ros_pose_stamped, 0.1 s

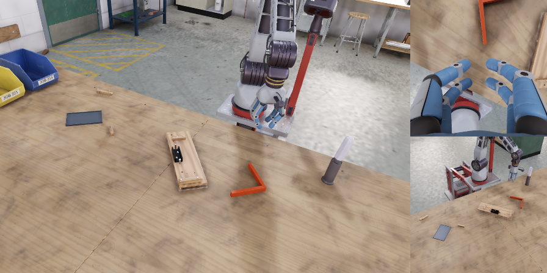R 662 139 202, -4 -1 -100, 58 -82 -1, 24, tips 19 -20 147, 18 20 146, -18 20 146, -18 -20 147. Base. Camera 1562 265 764, -75 -28 -59, -42 91 9
pose: {position: {x: 0.6618, y: 0.1394, z: 0.2020}, orientation: {x: -0.953, y: -0.302, z: 0.019, w: 0.000}}
gripper: {position: 0.0237}
thumb: {thumb_x: 0.0185, thumb_y: -0.0199, thumb_z: 0.1466}
index: {index_x: 0.0184, index_y: 0.0198, index_z: 0.1463}
middle: {middle_x: -0.0184, middle_y: 0.0197, middle_z: 0.1464}
ring: {ring_x: -0.0184, ring_y: -0.0196, ring_z: 0.1466}
base: {forward: 0.0000, left: 0.0000, turn_left: 0.000}

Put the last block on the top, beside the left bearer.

pose: {position: {x: 0.6737, y: 0.0892, z: 0.1940}, orientation: {x: -0.951, y: -0.310, z: 0.017, w: -0.006}}
gripper: {position: 0.0245}
thumb: {thumb_x: 0.0185, thumb_y: -0.0204, thumb_z: 0.1469}
index: {index_x: 0.0184, index_y: 0.0202, index_z: 0.1464}
middle: {middle_x: -0.0184, middle_y: 0.0195, middle_z: 0.1464}
ring: {ring_x: -0.0184, ring_y: -0.0200, ring_z: 0.1467}
base: {forward: 0.0000, left: -0.0001, turn_left: 0.000}
